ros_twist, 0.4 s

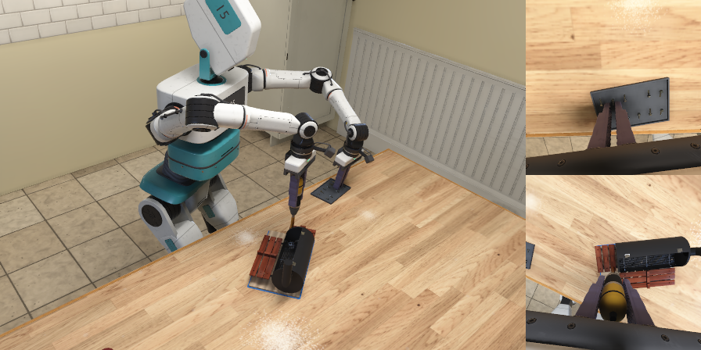R 486 -154 195, 0 0 -100, 0 -100 0, 36. L 499 252 17, -16 4 -99, -23 -97 0, 9. Base. Camera 935 -1310 1094, -37 75 -55, 88 48 6

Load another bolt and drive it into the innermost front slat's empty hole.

right_twist: {linear: {x: 0.000, y: 0.000, z: -0.010}, angular: {x: 0.00, y: 0.00, z: 0.00}}
right_gripper: {position: 0.026}
left_twist: {linear: {x: 0.000, y: 0.000, z: 0.000}, angular: {x: 0.00, y: 0.00, z: 0.00}}
left_gripper: {position: 0.000}
cmd_vel: {linear: {x: 0.000, y: 0.000}, angular: {z: 0.000}}
